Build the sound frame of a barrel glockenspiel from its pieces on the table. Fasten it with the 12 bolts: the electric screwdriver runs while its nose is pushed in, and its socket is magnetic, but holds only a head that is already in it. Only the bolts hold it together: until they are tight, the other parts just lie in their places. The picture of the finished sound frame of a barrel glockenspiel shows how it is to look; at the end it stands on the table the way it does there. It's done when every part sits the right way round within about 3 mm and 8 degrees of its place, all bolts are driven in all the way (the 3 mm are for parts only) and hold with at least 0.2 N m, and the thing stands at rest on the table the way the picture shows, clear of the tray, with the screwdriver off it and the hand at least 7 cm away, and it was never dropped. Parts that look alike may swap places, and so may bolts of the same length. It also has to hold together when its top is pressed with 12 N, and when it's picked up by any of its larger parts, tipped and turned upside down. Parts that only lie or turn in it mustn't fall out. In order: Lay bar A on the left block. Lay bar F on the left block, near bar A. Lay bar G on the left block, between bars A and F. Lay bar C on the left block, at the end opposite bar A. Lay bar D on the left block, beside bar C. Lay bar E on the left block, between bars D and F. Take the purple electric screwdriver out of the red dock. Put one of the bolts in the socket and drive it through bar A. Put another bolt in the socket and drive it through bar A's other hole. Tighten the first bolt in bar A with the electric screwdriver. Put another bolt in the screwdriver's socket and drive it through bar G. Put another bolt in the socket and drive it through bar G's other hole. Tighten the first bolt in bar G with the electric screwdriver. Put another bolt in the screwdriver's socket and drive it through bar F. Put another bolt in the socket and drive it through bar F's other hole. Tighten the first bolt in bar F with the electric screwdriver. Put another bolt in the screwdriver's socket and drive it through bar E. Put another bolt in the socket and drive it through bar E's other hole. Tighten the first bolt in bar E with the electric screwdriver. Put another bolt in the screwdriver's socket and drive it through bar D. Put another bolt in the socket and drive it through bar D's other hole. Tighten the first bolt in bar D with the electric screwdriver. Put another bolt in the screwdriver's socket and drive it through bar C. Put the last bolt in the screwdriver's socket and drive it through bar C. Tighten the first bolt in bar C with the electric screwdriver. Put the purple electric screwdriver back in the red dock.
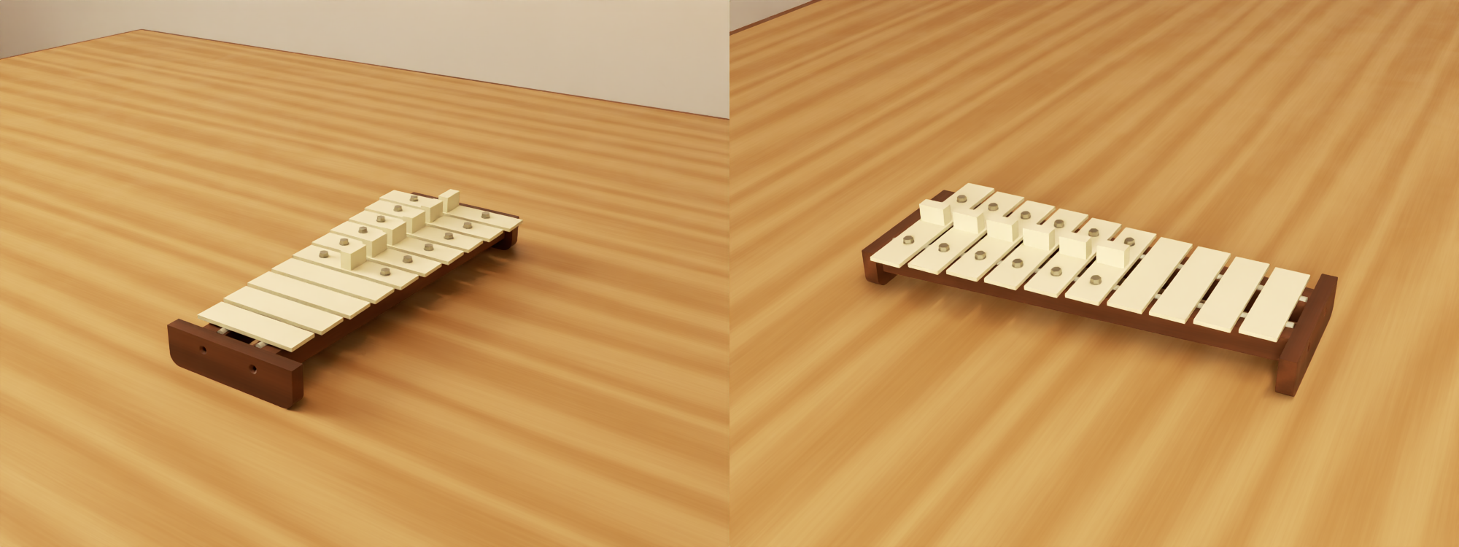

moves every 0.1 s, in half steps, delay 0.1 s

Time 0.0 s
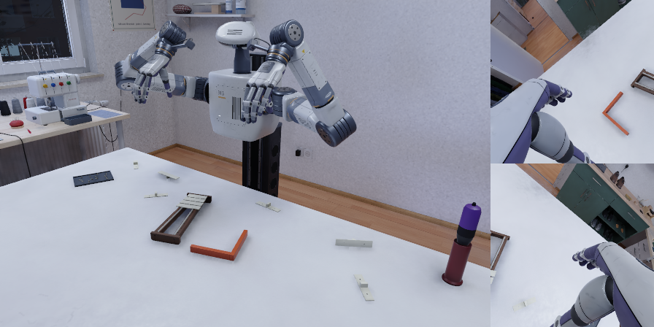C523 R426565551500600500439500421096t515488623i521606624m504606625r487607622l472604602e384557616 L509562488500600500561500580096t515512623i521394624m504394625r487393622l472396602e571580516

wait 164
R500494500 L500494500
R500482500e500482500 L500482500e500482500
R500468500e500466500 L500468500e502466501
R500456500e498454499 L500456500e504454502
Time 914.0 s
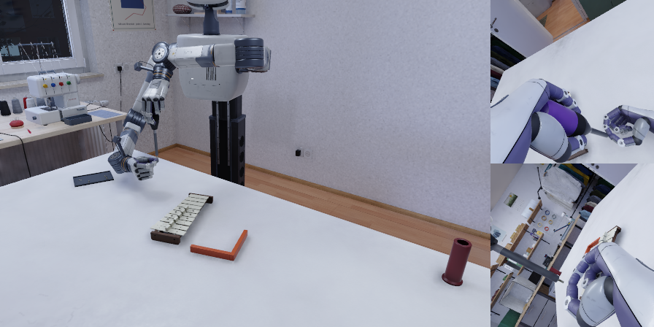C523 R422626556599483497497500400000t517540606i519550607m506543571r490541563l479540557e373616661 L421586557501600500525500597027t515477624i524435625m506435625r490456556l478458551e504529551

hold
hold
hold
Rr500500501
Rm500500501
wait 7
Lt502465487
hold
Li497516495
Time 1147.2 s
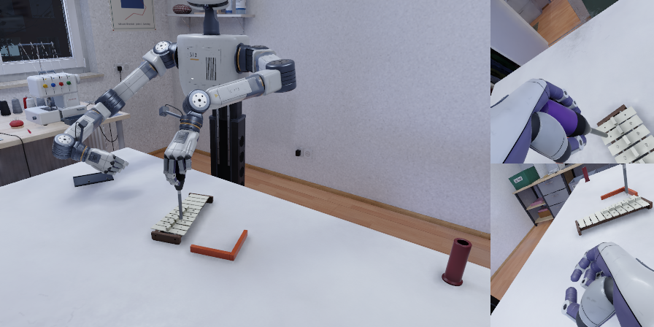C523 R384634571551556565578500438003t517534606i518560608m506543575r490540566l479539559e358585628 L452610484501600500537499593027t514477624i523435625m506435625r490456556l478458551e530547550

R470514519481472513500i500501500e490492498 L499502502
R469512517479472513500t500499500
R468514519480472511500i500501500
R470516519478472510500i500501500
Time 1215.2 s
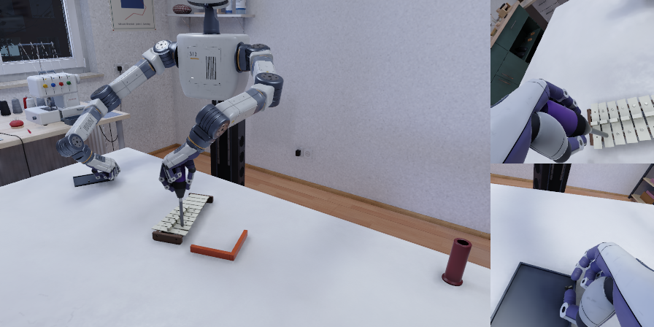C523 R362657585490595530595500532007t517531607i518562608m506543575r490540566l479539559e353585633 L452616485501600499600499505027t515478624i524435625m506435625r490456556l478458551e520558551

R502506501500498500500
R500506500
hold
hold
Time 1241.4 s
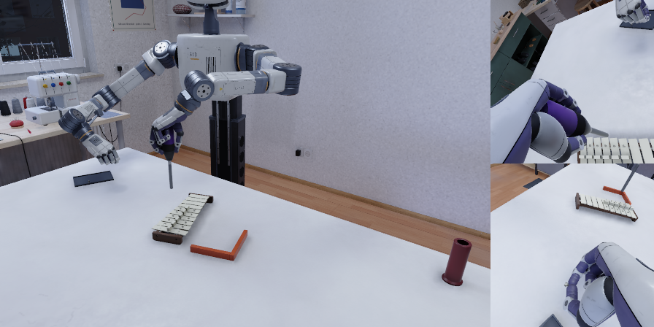C523 R373637579523593529577500437000t517539606i519551608m507545562r490543556l478542551e344589659 L440596512500600500600500508027t515477624i524435625m506435625r490456556l478458551e535549551

R519490487511534490500 L486480531
R521488487510532487500 L486482531500498500500
R521488487510532487500 L487482529
R521490487511532485500 L487482529
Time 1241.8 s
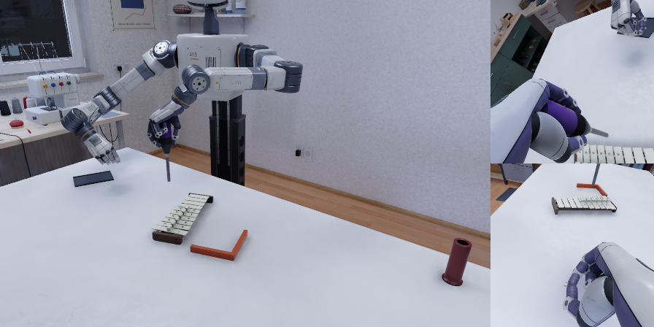C523 R378635576539588529559500420000t517539606i519551608m507545562r490543556l478542551e345591661 L437592518501600499600500509027t515477624i524435625m506435625r490456556l478458551e536547551

R521492487509532484500 L486482531
R521494487508532482500 L486484531
R521492487508532482500 L486484531
R523492486508530482500 L486482531500498500500e498484499
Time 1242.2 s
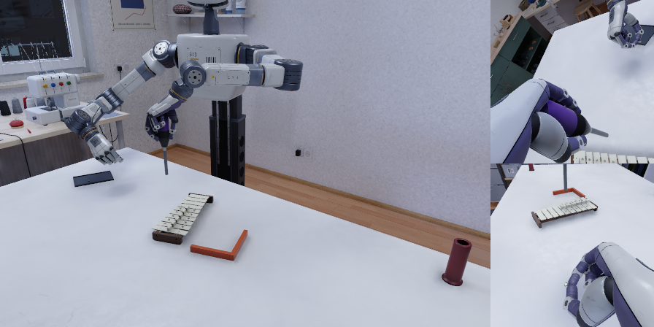C523 R383633573556580523539500408000t517539606i519551608m507545562r490543556l478542551e346593664 L434589525500600499600500509027t515477624i524435625m506435625r490456556l478458551e536545551

R525490487507530479500 L486484531
R525490487505530478500 L486484531
R526492490503530477500 L486486531m499514494
R525492489502528477500 L486484531
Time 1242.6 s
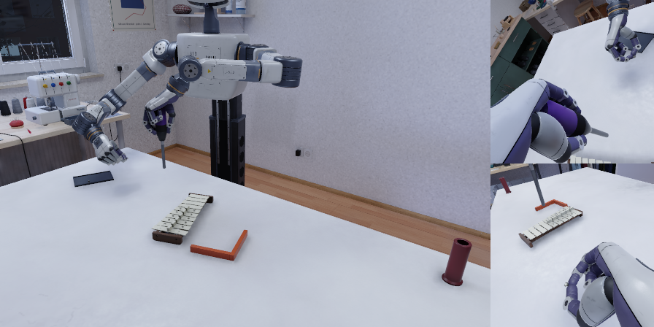C523 R389630569572569512517500402000t517539606i519551608m507545562r490543556l478542551e348596669 L431586531501600499600500510027t515477624i524435625m506435625r490456556l478458551e535543551

R527494488502528475500 L486484533
R528492486503526473500 L486484531t504465486
R532492486500522470500 L486484531500498500500
R538492484499512467500 L486484531
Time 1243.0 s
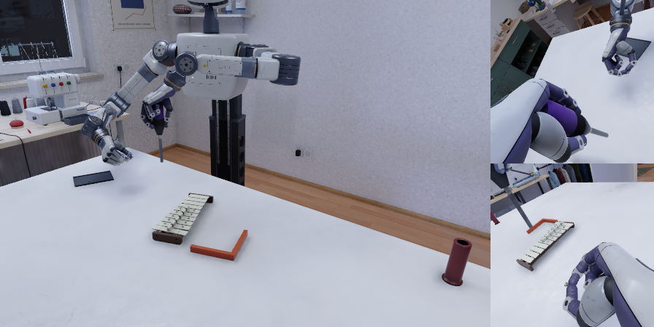C523 R396628566585552499499500400000t517539606i519551608m507545562r490543556l478542551e352601673 L428583538501600499599500510027t515477624i524435625m506435625r490456556l478458551e533541551

R538494482498504464500 L486484533i498515495e490484498
R539494480498500464500 L486486531
R541496481498500464500 L486486531
R543494482498500464500 L488486532502498501500t503465486
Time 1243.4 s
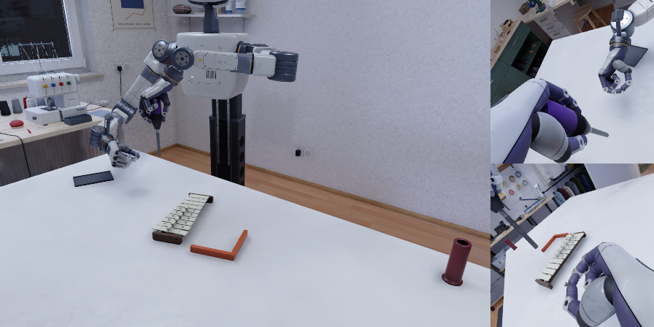C523 R405626562596528497497500400000t517539606i519551608m507545562r490543556l478542551e361608669 L425581545501600499599499511027t516477624i524435625m506435625r490456556l478458551e531538550

R542492484499500462500e546536481 L486484531
R542494484499500462500 L486486531e486486498
R541496485498500464500e552532481 L486488531
R539496486498500469500 L489488530500498500500e487486499
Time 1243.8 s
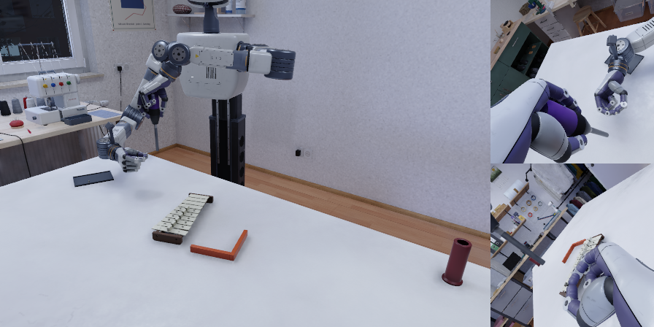C523 R414623558600501497497500400000t517539606i519551608m507545562r490543556l478542551e373615665 L422578551500600500599500511027t516477624i525435625m506435625r490456556l478458551e528536550

R533500490499500473500e539526486 L491492525t502465486
R525496493498500479500 L492490518
R521500498500500485500 L495498515
R516494498500500491500 L495496511
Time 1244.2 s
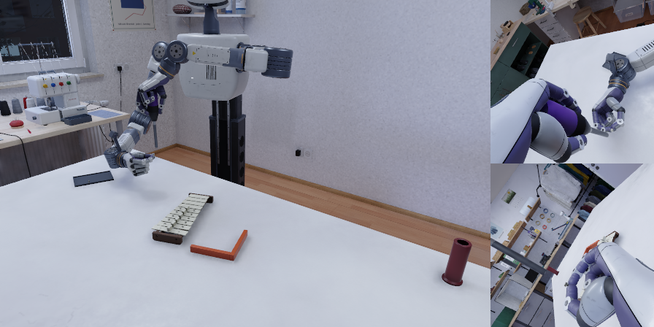C523 R420622557599485497497500400000t517539606i519551608m507545562r490543556l478542551e379619663 L421577556500600500599500512027t515477624i525435625m506435625r490456556l478458551e526536550

R513498499500500496500 L497500507
R511498500
hold
hold
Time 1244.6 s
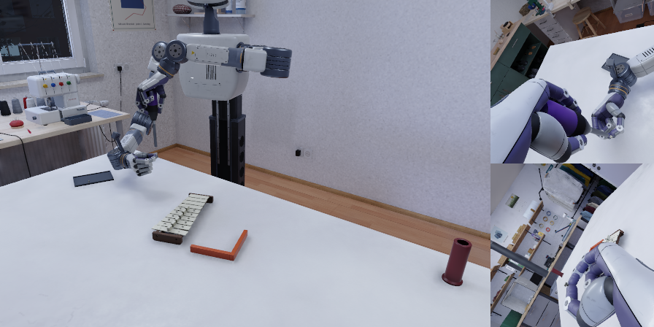C523 R422622557598482497497500400000t517539606i519551608m507545562r490543556l478542551e381619663 L420578556500600500599500512027t515477624i525435625m506435625r490456556l478458551e526536550

L502498501
hold
hold
hold
hold
Li497515495
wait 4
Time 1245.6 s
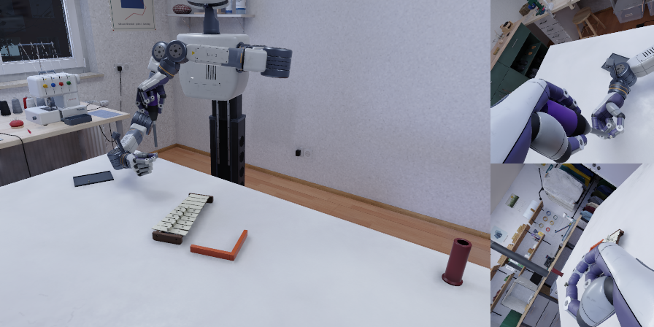C523 R422622557598483497497500400000t517539606i519551608m507545562r490543556l478542551e381619663 L420578557500600500599500512027t515477624i524435625m506435625r490456556l478458551e526536550

hold
hold
hold
hold
hold
Lt502465487
hold
hold
hold
hold
hold
hold
hold
Lt501465487
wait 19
L500500500
L499508502
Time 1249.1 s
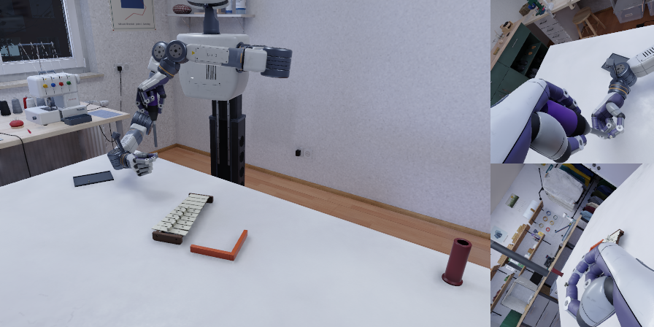C523 R422622557598483497497500400000t517539606i519551608m507545562r490543556l478542551e381619663 L420578557500600500599500512027t515477624i524435625m506435625r490456556l478458551e526536550

Ri504482485 L499516502e500500500
L502520501
L502520501
L502518501
